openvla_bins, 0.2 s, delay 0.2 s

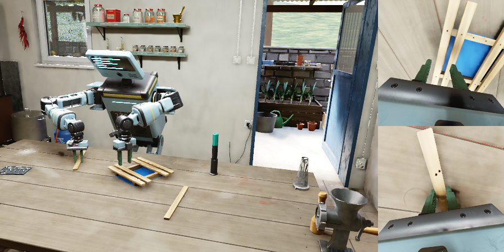R -656 206 1749, -3 97 26, -98 2 -18, 24. L -332 185 1522, -5 97 25, 68 -15 72, 47. Base. Camera 691, 3 -96 -26

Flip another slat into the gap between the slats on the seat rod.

131 116 123 131 130 123 0 127 104 132 124 122 150 121 128 128 128
